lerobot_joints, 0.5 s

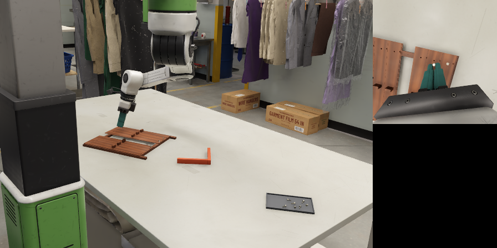R joints -40 71 -99 48 -86 61 -53, 501 603 45, -20 17 -96, 67 75 -1, 6. Torso joints 448. Base. Camera -408 -952 644, 61 73 -32, 77 -64 3
{"j1.pos": -39.8, "j2.pos": 70.7, "j3.pos": -98.5, "j4.pos": 47.6, "j5.pos": -86.2, "j6.pos": 61.2, "j7.pos": -53.0, "grip.pos": 6, "t1.pos": 448.1, "forward.pos": 0.0, "left.pos": 0.0, "turn_left.pos": 0.0}

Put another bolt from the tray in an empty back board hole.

{"j1.pos": -40.6, "j2.pos": 70.3, "j3.pos": -98.5, "j4.pos": 46.5, "j5.pos": -86.1, "j6.pos": 60.9, "j7.pos": -53.1, "grip.pos": 0, "t1.pos": 448.1, "forward.pos": 0.2, "left.pos": 0.1, "turn_left.pos": 0.0}
